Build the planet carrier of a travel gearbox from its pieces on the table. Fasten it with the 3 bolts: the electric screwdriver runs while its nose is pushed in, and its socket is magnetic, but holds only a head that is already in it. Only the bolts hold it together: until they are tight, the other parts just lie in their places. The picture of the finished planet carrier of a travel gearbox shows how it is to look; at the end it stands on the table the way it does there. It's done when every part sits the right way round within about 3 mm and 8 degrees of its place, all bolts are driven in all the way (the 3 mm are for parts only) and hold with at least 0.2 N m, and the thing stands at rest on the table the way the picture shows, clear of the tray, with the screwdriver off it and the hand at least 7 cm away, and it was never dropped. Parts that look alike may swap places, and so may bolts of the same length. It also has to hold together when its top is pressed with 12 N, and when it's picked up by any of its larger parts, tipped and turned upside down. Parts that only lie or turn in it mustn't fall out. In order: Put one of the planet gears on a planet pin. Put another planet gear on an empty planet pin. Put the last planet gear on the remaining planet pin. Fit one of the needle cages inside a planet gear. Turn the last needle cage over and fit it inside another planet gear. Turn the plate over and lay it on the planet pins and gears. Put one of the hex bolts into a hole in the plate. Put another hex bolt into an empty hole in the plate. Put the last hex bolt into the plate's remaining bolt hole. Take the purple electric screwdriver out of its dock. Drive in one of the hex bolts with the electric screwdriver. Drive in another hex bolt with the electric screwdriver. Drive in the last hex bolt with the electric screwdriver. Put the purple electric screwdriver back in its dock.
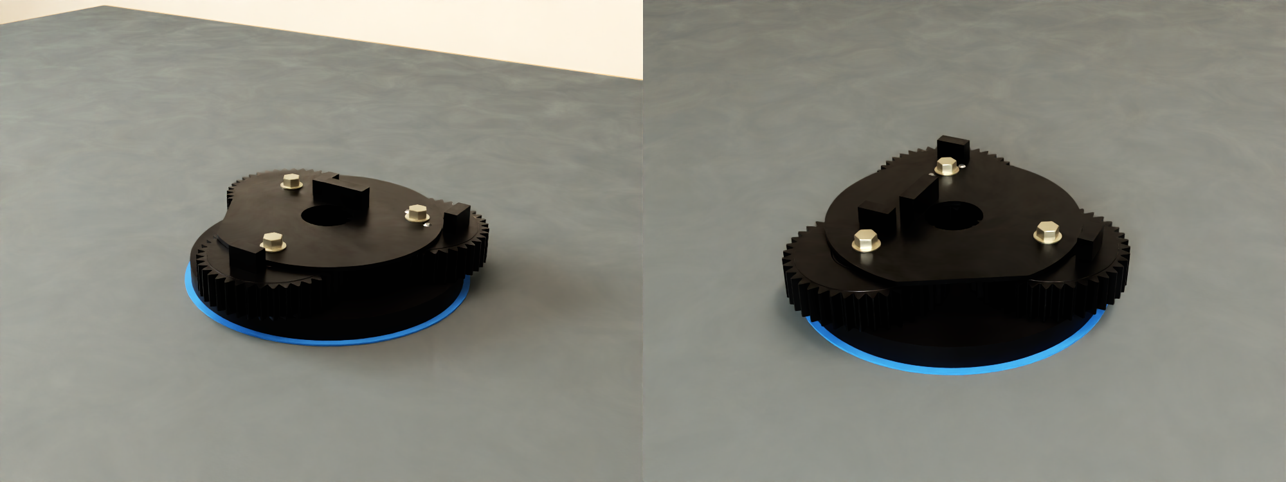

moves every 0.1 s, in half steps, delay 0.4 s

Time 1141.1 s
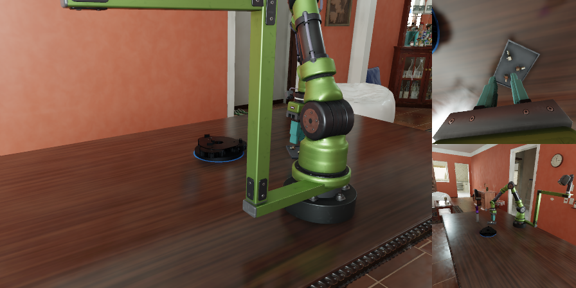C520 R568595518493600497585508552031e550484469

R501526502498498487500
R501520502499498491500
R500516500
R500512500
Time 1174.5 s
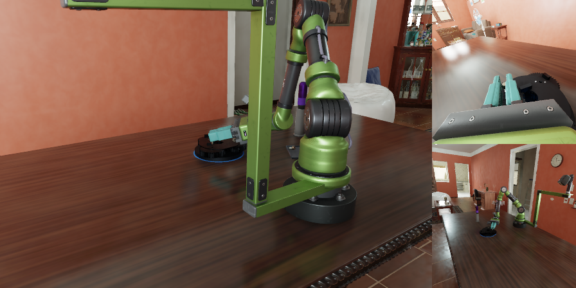C520 R495588513405527515515496599013e562497488

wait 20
R499502498
R499506498498502501500
R497510499497502499500
R498510501
R500508500
R500506500
R498504501
hold
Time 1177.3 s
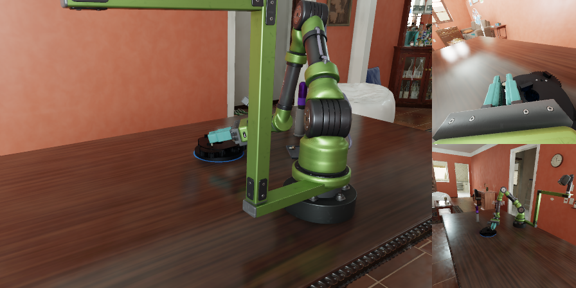C520 R495590513405527516516498599013e562499490

hold
R499502498
R501502497
R502500499
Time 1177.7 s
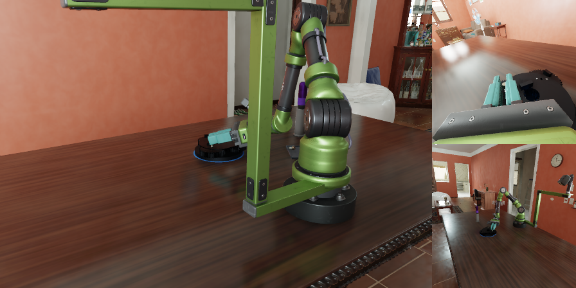C520 R495591513405527516516498599013e562499490

R503500501
hold
R501500502
R499500503
R497500502
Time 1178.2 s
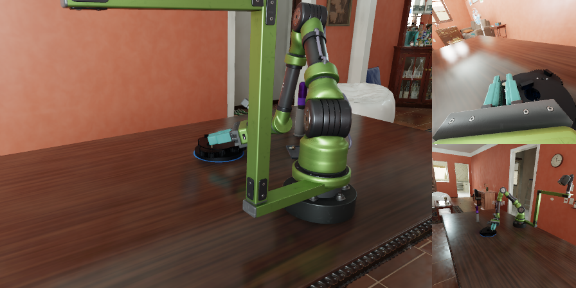C520 R495591513405527516516498599013e562500491

R497500499
R498502497
R499502496
R501502497
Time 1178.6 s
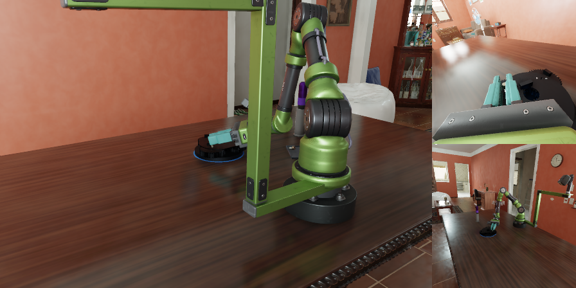C520 R495591513405527516516498599013e562500491

R502502499499498506500
R503502501501500512500
R503504501502500511500
R502504499501500509500
